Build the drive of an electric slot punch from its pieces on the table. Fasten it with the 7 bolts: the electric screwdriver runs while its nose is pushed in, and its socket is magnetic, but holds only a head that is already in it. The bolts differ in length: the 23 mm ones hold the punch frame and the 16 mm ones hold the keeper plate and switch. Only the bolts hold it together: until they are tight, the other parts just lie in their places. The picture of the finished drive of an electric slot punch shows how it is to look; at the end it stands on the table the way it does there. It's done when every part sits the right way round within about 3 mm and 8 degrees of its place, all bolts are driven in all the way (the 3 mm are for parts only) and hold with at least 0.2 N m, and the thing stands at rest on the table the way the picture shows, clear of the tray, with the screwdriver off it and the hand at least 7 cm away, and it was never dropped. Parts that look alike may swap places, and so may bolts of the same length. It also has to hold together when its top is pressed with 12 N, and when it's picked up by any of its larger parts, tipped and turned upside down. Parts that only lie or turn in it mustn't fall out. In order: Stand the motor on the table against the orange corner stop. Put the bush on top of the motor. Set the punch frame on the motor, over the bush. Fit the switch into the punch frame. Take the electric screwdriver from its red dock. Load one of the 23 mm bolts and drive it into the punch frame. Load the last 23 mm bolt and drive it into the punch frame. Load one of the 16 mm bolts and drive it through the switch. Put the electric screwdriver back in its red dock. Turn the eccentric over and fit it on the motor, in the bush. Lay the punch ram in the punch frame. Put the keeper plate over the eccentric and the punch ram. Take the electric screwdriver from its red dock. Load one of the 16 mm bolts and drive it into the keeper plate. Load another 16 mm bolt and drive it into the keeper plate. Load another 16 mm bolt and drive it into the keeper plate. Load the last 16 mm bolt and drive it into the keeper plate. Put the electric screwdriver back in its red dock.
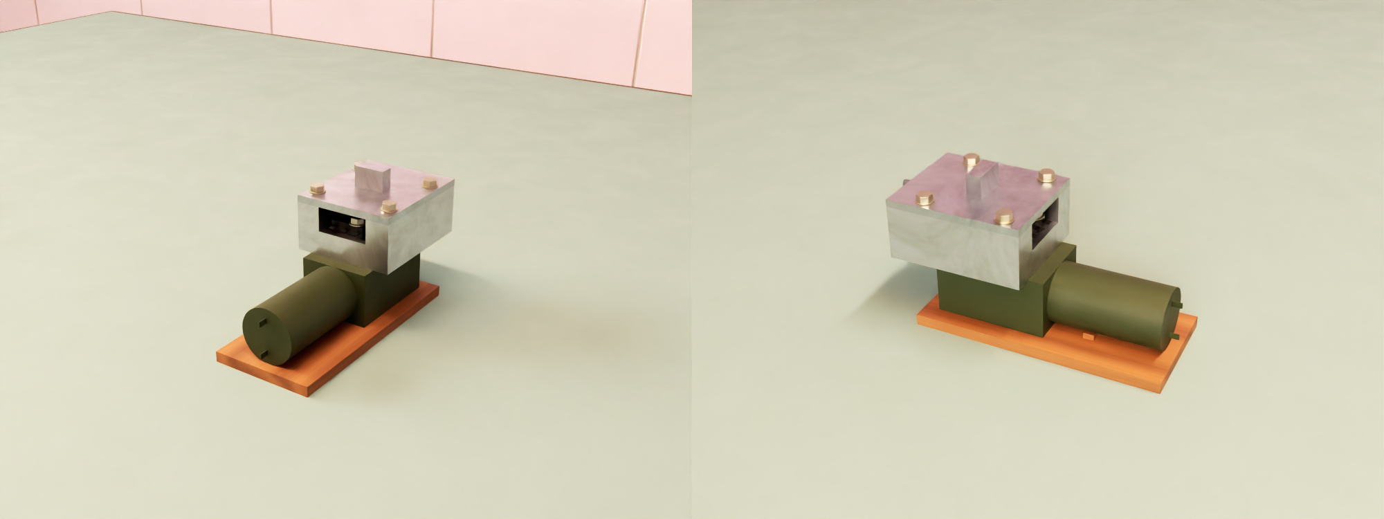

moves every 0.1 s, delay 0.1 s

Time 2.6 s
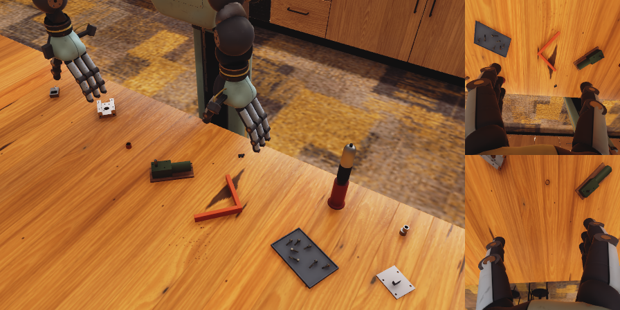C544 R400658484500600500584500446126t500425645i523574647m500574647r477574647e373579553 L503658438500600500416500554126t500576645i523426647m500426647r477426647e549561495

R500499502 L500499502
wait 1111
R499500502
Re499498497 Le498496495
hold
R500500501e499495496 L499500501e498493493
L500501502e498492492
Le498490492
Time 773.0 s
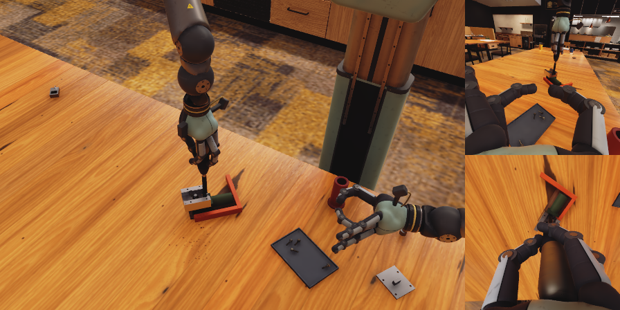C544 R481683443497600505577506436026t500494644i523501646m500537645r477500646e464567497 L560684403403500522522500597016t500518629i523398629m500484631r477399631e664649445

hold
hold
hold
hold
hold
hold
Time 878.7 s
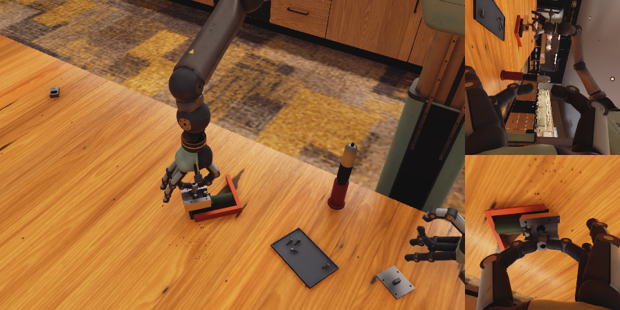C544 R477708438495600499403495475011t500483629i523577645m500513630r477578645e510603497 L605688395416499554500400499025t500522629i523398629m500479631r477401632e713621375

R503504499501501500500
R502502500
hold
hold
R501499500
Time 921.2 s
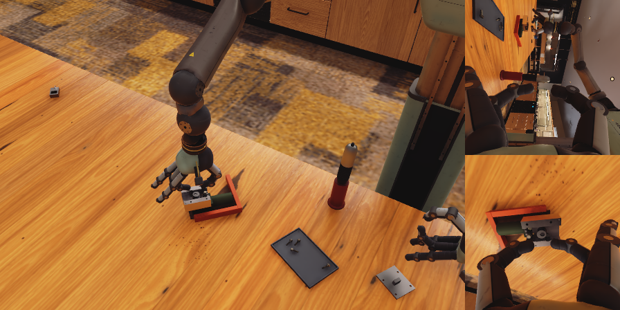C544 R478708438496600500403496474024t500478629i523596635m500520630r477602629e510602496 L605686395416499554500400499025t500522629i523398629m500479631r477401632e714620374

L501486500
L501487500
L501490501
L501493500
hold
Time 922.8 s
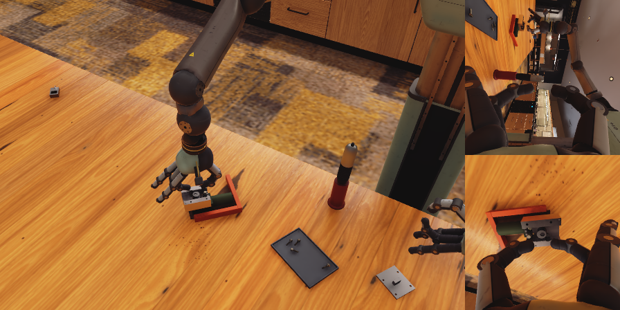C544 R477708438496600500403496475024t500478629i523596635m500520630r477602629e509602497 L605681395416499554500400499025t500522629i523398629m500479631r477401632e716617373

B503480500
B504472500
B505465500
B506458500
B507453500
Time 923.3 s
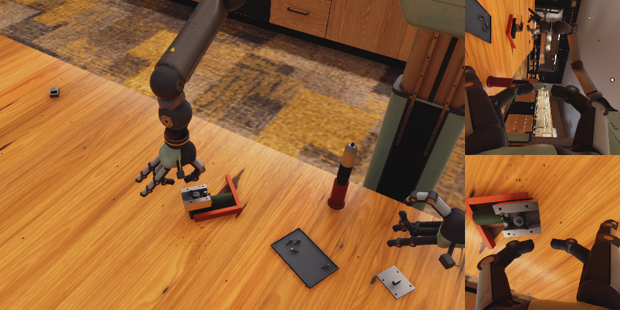C544 R462708445496600500403496475024t500478629i523596635m500520630r477602629e494602503 L590681402416499554500400499025t500522629i523398629m500479631r477401632e701617379

B508448500
B508443500
B509439500
B510436500
B510433500
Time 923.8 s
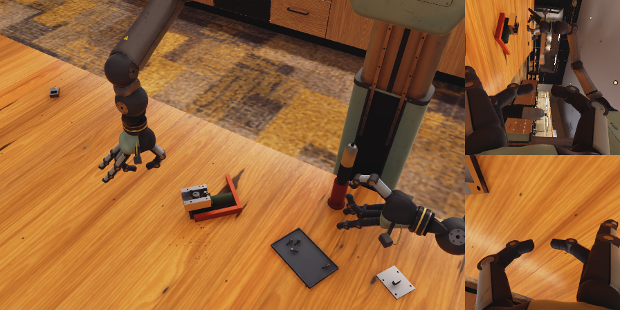C544 R433708458496600500403496474024t500478629i523596635m500520630r477602629e465602517 L561681415416499554500400499025t500522629i523398629m500479631r477401632e672617393

B510431500
B510431500
B510432500
B510432500
B510434500
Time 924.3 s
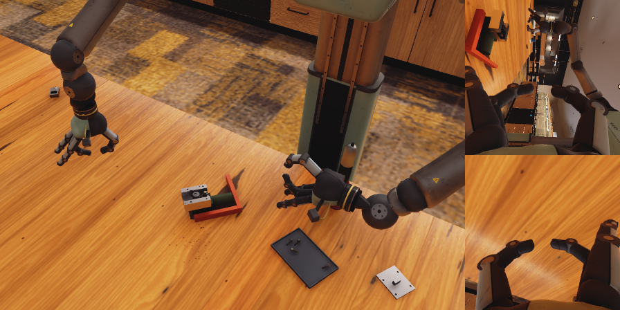C544 R398708474496600500403496474024t500478629i523596635m500520630r477602629e431602532 L526681431416499554500400499025t500522629i523398629m500479631r477401632e638617408

B509437500
B509441500
B508447500
B507451500
B506457500
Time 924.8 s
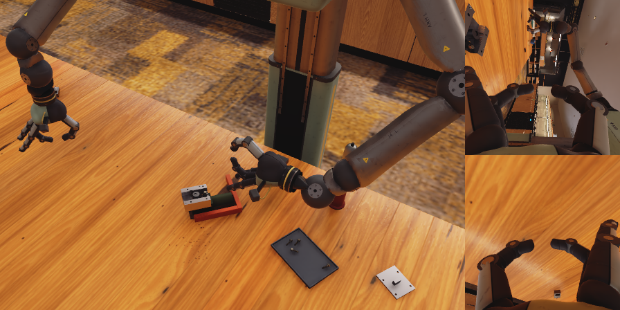C544 R369709487496600500403496474024t500478629i523596635m500520630r477602629e402602546 L497681444416500554500400499025t500522629i523398629m500479631r477401632e609617422

B506462500
B505469500
B503476500
B502484500
B501492500
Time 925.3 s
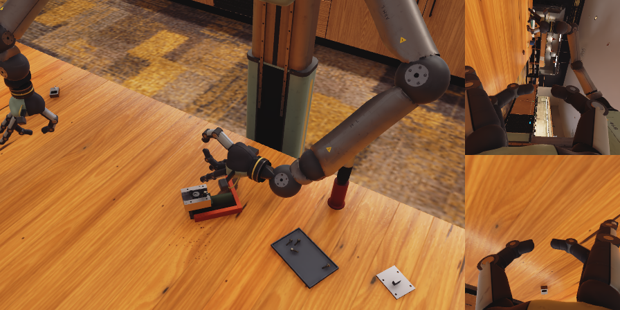C544 R355709494496600500403496474024t500478629i523596635m500520630r477602629e387602552 L482681451416500554500400499025t500522629i523398629m500479631r477401632e594617428

hold
hold
hold
hold
hold
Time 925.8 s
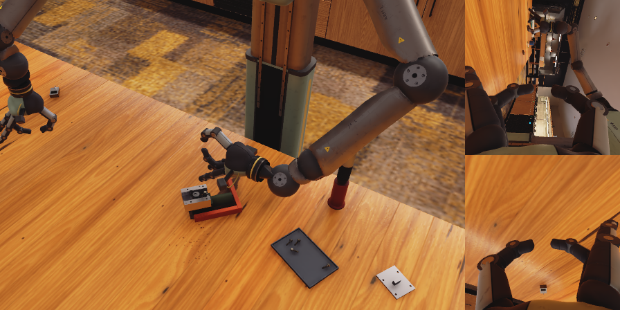C544 R355708494496600500403496474024t500478629i523596635m500520630r477602629e387602552 L482681451416499554500400499025t500522629i523398629m500479631r477401632e594617428

hold
hold
hold
hold
hold
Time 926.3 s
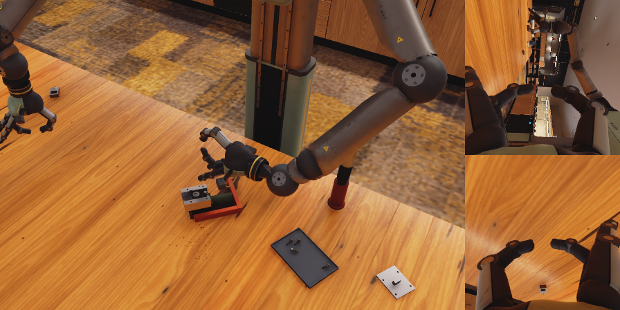C544 R355708494496600500403496474024t500478629i523596635m500520630r477602629e387602552 L482681451416499554500400499025t500522629i523398629m500479631r477401632e594617428

hold
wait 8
R501499502m500501500
R500499506
R499500512t500499499m500502500
R497502520
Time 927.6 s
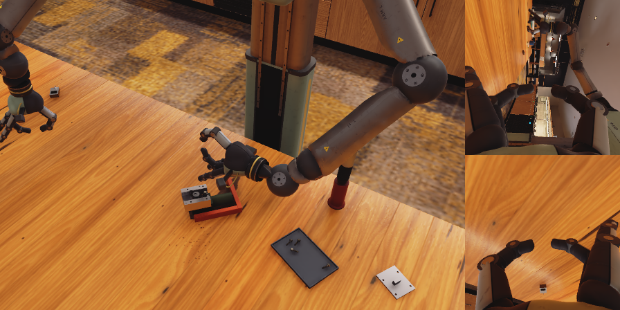C544 R354708496496600500403496474025t500478629i523596635m500521630r477602629e387602555 L482681451416499554500400499025t500522629i523398629m500479631r477401632e594617428

R496503529t500497500m500502500
R495504538499501500500m500502500
R494505544
R493505547t500497500m500503500
R493505546t500498500m500502500
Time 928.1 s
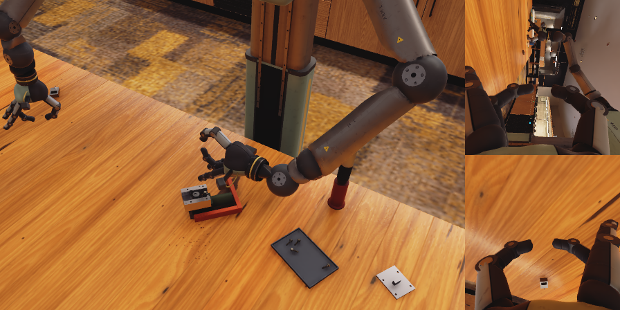C544 R350711517496600500403496475030t500475629i523596635m500523630r477602629e386599571 L482680451416499554500400499025t500522629i523398629m500479631r477401632e594617428

R492506548500501500500t500496500m500504500
R493506547t500498500m500501500
R494506548499501500500t500495500m500504500
R494506548t500498500m500501500
R493506549t500496500m500504500
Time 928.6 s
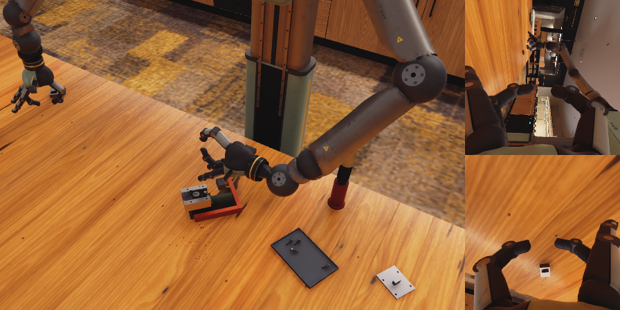C544 R346715543496600499403496477038t500471629i523596635m500527631r477602629e388595586 L482681451416499554500400499025t500522629i523398629m500479631r477401632e594617428

R493506548500501501500t500499500m500501500
R493506547t500497500m500503500
R494506545
R495507540499501500500
R496509534
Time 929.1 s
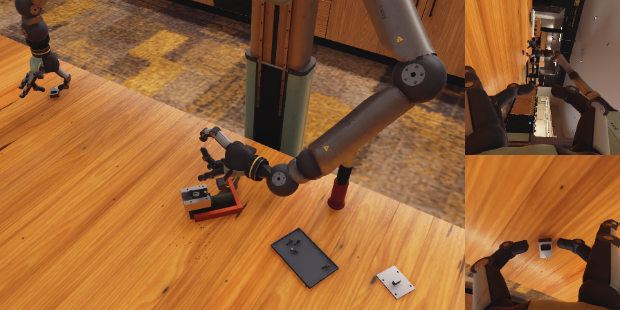C544 R342719567495600499403495478044t500469629i523596635m500530631r477602629e390592594 L482681451416499554500400499025t500522629i523398629m500479631r477401632e594617428

R497509524
R499508516
R500505508
R501503503
R501501501
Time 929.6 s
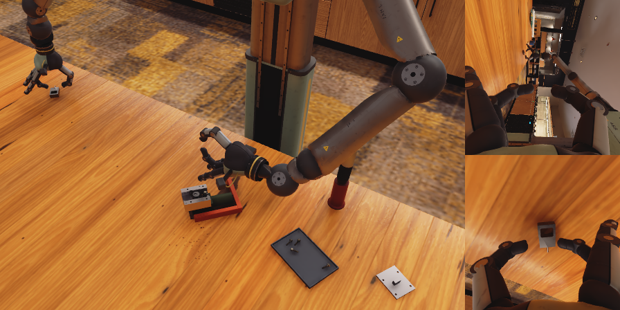C544 R340724575495600498403495478044t500468629i523596635m500530631r477602629e390594594 L482681451416499554500400499025t500522629i523398629m500479631r477401632e594617428

hold
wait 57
R501499500
R500501500
R499503499
R497506499e498507490
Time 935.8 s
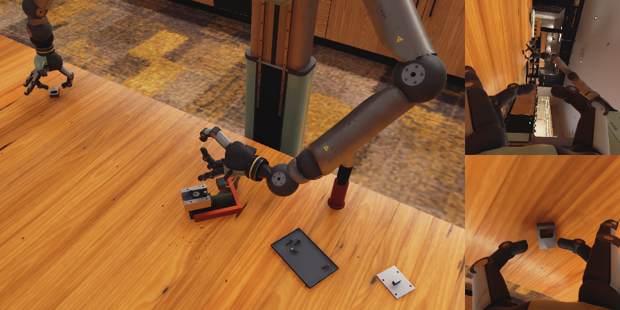C544 R340725575495600498402495478044t500468629i523596635m500530631r477602629e391595593 L482681451416499554500400499025t500522629i523398629m500479631r477401632e594617428

R496508499
R496507498
R498505500501500501500
hold
hold
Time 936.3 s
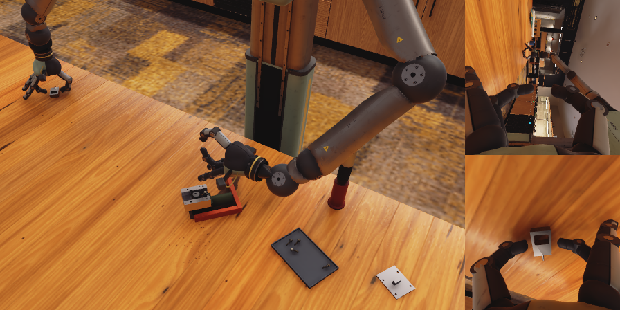C544 R338728574495600499403495478044t500468629i523596635m500530631r477602629e390599589 L482681451416500554500400499025t500522629i523398629m500479631r477401632e594617428

R501499500500500500500
Rt500504500i500507494m500499500
Rt500507500m500495500
Rt500510500m500492500
Rt500512500m500489500
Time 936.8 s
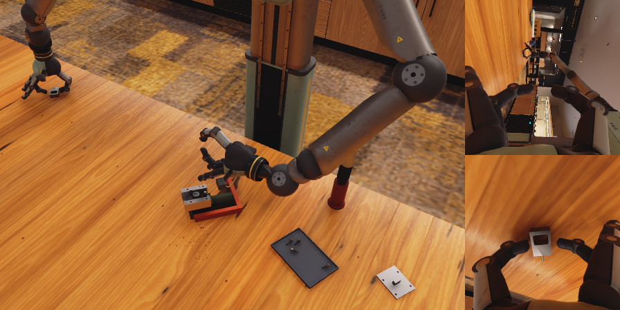C544 R338729574495600499403495478036t500473629i523600632m500527631r477602629e390599589 L482681451416499554500400499025t500522629i523398629m500479631r477401632e594617428

Rt500504501m500495500
Rt500499499i500501499m500498498r500498501
Rt500501497i500499501m500492495r500494505
Rt500506495i500496504m500486492r500494505
Ri500493505r500494505
Rt500510496i500493505m500487495r500494505
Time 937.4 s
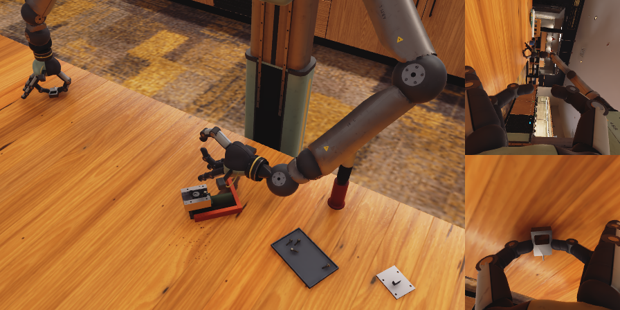C544 R337728574495600499403495478024t500477628i523598634m500520628r477597633e390599589 L482681451416499554500400499025t500522629i523398629m500479631r477401632e594617428

Ri500493505m500486495r500493505
Rt500511496i500493504m500485494r500493504
Rt500511495i500493504m500484493r500493504
Ri500493504m500483493r500493504
Ri500493504r500493504
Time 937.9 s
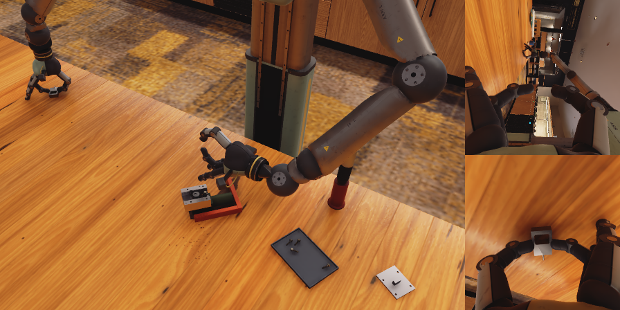C544 R338728574495600499403495478024t500478628i523586641m500520629r477588640e390599589 L482681451416499554500400499025t500522629i523398629m500479631r477401632e594617428

Ri500493504r500493504
Rr500493504
Ri500497501
hold
hold
Ri500498501
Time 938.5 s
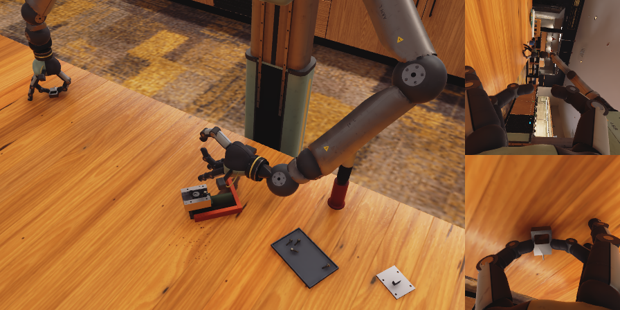C544 R338728574494600499403494478024t500478629i523579644m500520629r477579644e390599589 L482681451416499554500400499025t500522629i523398629m500479631r477401632e594617428

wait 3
Rr500499500
hold
Rr500498500
Rr500498501
hold
R502500501 L503499499
R502498501 L506498497
R502494501 L512498493
R503488500 L520498489
R505483496500499500500m500483491 L528497484
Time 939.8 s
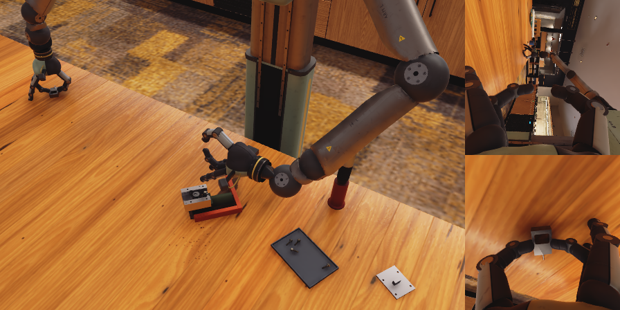C544 R338727574495600499403495478023t500478629i523578645m500519630r477578645e390597591 L485680449416500554500400499025t500522629i523398629m500479631r477401632e597615428

R511481490500497500500 L534497480
R517483484500494500500 L537496476
R523486476500492500500 L539494475
R529490471500490500500m500483490 L539493476
R534493467500489500500 L541494474
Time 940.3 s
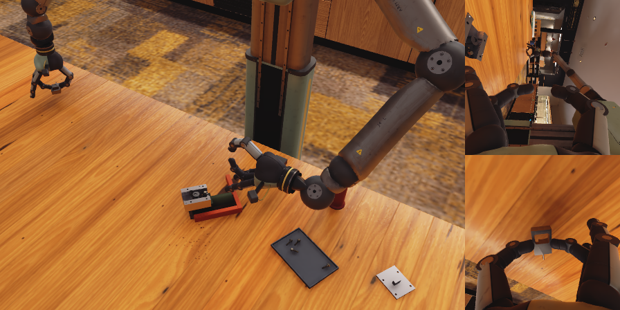C544 R346719566495600499405495469023t500478629i523578645m500519631r477578645e390589596 L504678437416500554500400499025t500522629i523398629m500479631r477401632e607608430

R537494466500488500500 L540494475
R537495465500488500500 L539494475
R538495465500488499500 L539494476
R538495465500487499500 L538495476
R537494464499487500500 L534495478
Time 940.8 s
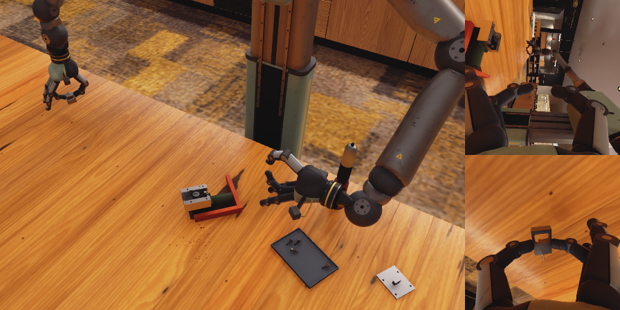C544 R366716547496600498415495448023t500478629i523578645m500519631r477578645e389589595 L526675423416500554500400499025t500522629i523398629m500479631r477401632e614605433

R536494463499488500500 L528496483
R537495464500488499500e496511483 L520497488
R537496465500488500500 L513498493
R537496464500488500500 L508498496
R537496464500488500500t500511495
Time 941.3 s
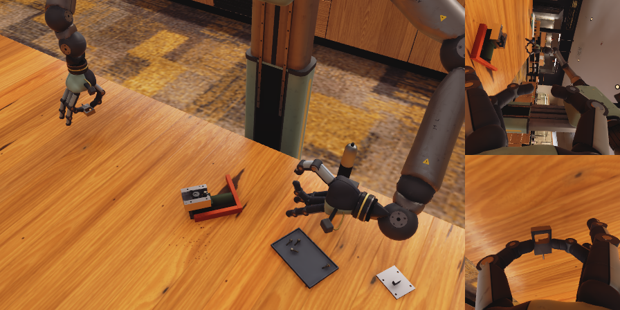C544 R386714527496600496429495429023t500478629i523578645m500519631r477578645e388595586 L537673415416500554500400499025t500522629i523398629m500479631r477401632e616605434

R537496463500488500500
R537496464500487500500
R536496465500488500500e500517466 L500500501
R536495465500488500500
R537495464500488500500
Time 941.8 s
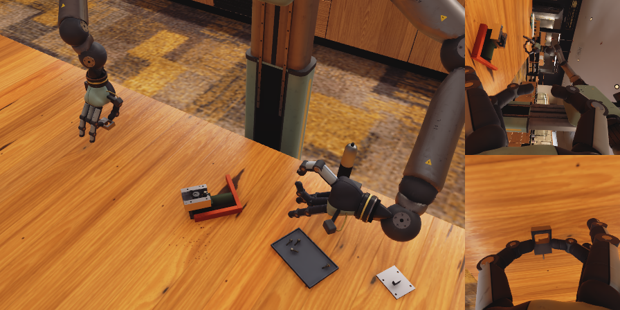C544 R406712507497600495448495415023t500478629i523578645m500519631r477578645e388605570 L538673415416499554500400499025t500522629i523398629m500479631r477401632e616605434

R537496464500488500500
R538496463500487500500
R539496465500488500500e511514454
R538496465500488500500
R536494465500488500500
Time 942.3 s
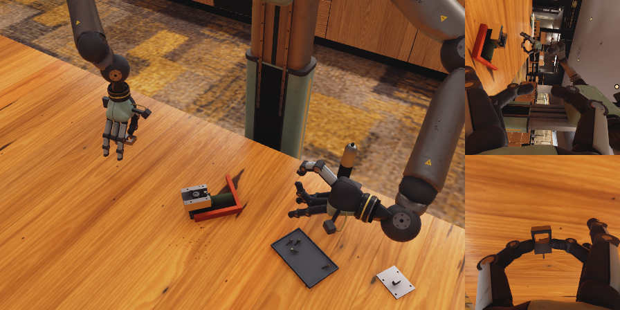C544 R427710486498600495469495405023t500478629i523578645m500519630r477578645e393614547 L538673415416499554500400499025t500522629i523398629m500479631r477401632e616605434

R536494464500488500500
R536495465500488500500e517498449
R536496464500487500500e519492447
R535495464500487500500e521489449
R535495466500488500500
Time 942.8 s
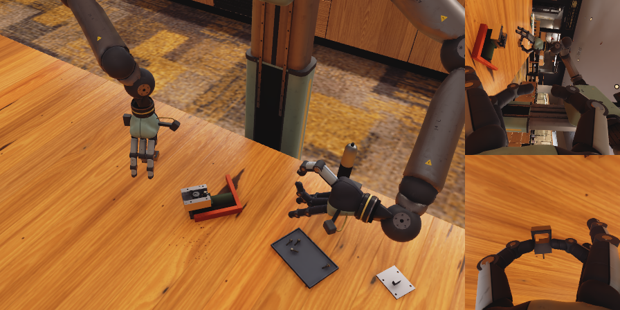C544 R447708466499600495492495400023t500478629i523578645m500519630r477578645e404613520 L538673415416499554500400499025t500522629i523398629m500479631r477401632e616605434

R534495466500488500500e528496459
R536495466500488500500
R536495466499488500500
R535497468499489500500
R529499472500490500500
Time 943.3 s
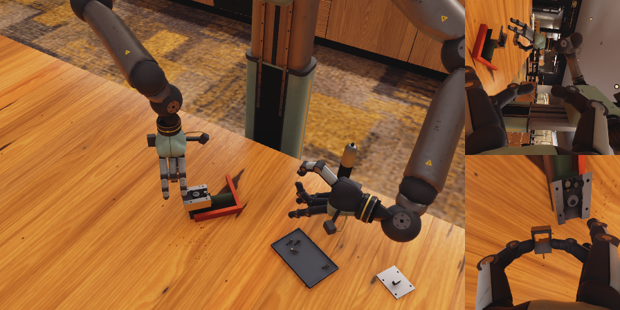C544 R467706447500600495515495401023t500478629i523578645m500519630r477578645e421612500 L538673415416499554500400499025t500522629i523398629m500479631r477401632e616605434

R523501477500492500500
R516504484499494500500
R510505492
R504505498
R501503500
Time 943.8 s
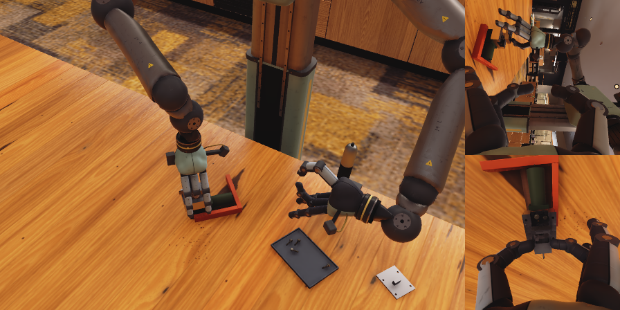C544 R477709437501600495526495404023t500478629i523578645m500519630r477578645e432612493 L538673415416499554500400499025t500522629i523398629m500479631r477401632e616605434

hold
hold
hold
R499499502500499500500
hold
hold
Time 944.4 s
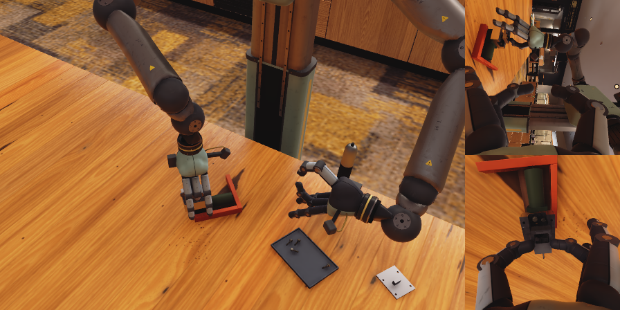C544 R477709437501600495527495404023t500478629i523578645m500519630r477578645e432612493 L538673415416499554500400499025t500522629i523398629m500479631r477401632e616605434

hold
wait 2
Rm500483489
hold
hold
Rm500483490
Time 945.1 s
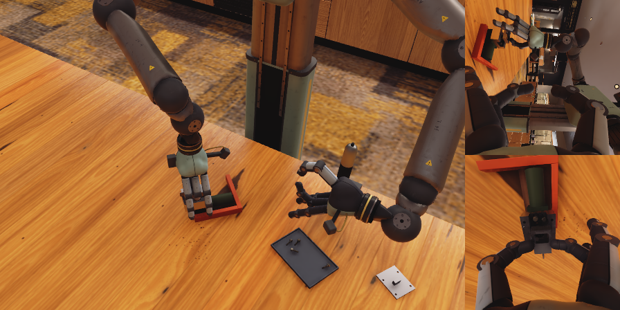C544 R477709437501600495527495404023t500478630i523578645m500519630r477578645e432612493 L538673415416499554500400499025t500522629i523398629m500479631r477401632e616605434

hold
hold
hold
hold
hold
hold
Rm500484491
hold
hold
hold
hold
hold
hold
hold
hold
hold
hold
hold
Rt500511493
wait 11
Rm500484492
hold
hold
hold
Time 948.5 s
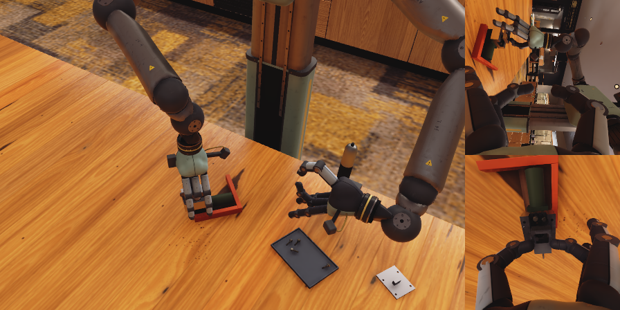C544 R477709437501600495527495404023t500478629i523578645m500519630r477578645e432612493 L538673415416499554500400499025t500522629i523398629m500479631r477401632e616605434

hold
hold
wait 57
R500499502500500501500
R499499502501501502500
R499500502502501503500
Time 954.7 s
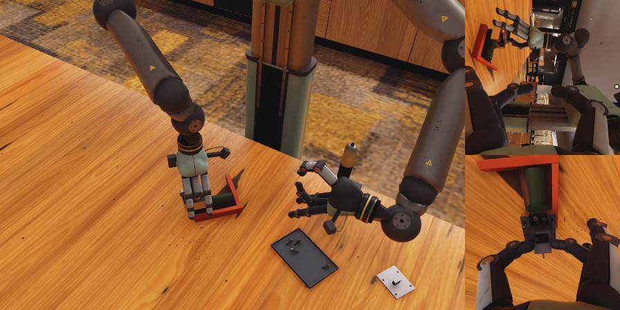C544 R477710437499600496527496404023t500478629i523578645m500519630r477578645e433612493 L538673415416499554500400499025t500522629i523398629m500479631r477401632e616605434

R499501502
R500501502501500502500
R499501502500500501500
hold
hold
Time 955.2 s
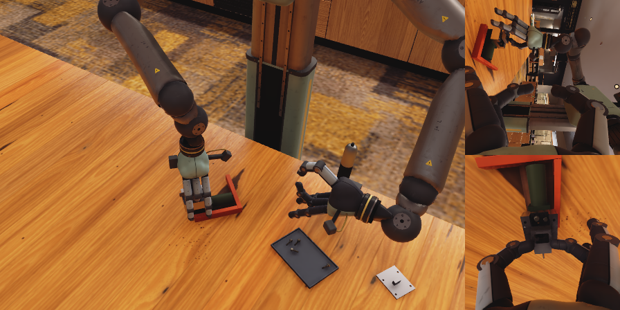C544 R476711437497600497526498404023t500478629i523578645m500519630r477578645e435612492 L538673415416499554500400499025t500522629i523398629m500479631r477401632e616605434

R500499501
hold
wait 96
R499499502
R499500502
hold
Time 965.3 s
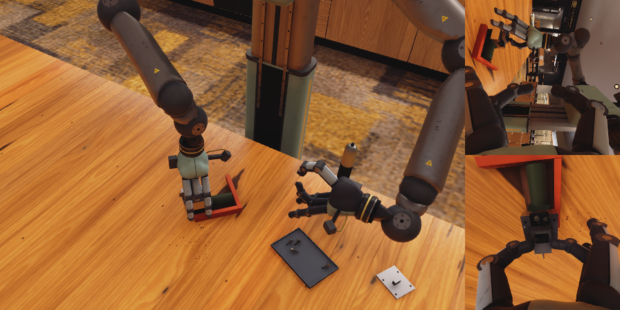C544 R476711437497600497526498404023t500478629i523578645m500519630r477578645e435612492 L538673415416499554500400499025t500522629i523398629m500479631r477401632e616605434

R500500502
R499500501
hold
hold
R501498501
hold
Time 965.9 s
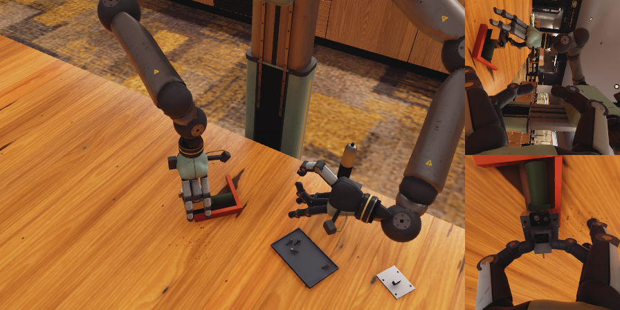C544 R476711437497600497526498404023t500478629i523578645m500519630r477578645e435612492 L538673415416499554500400499025t500522629i523398629m500479631r477401632e616605434

R501499502
R501499503
R500499503
R498499502
Re501496497
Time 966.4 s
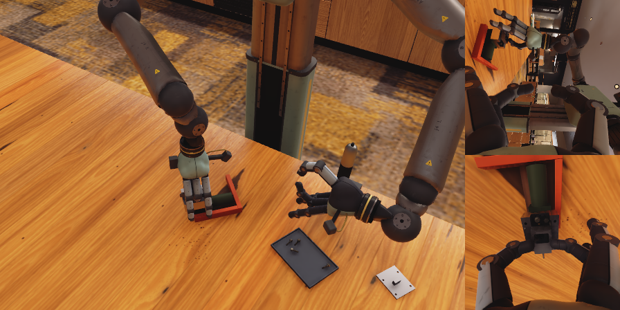C544 R476711438497600497526498404023t500478629i523578645m500519630r477578645e435612492 L538673415416499554500400499025t500522629i523398629m500479631r477401632e616605434

R499499501
R500499500
hold
R501499501
hold
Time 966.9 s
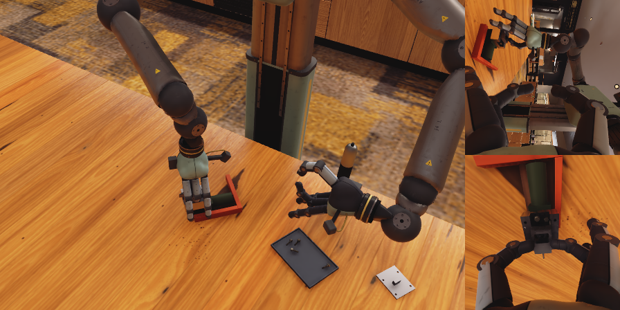C544 R476711437497600497526498404023t500478629i523578645m500519630r477578645e435611491 L538673415416499554500400499025t500522629i523398629m500479631r477401632e616605434

R500499502
hold
R499499503
hold
R499499501
hold
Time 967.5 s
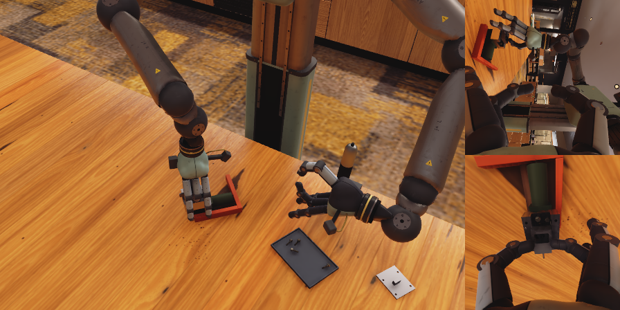C544 R476711438497600497526498404023t500478629i523578645m500519630r477578645e435611492 L538673415416499554500400499025t500522629i523398629m500479631r477401632e616605434

hold
R500499501
hold
Rm500483491
hold
R500500502
R500501502
R500502502
R500503501
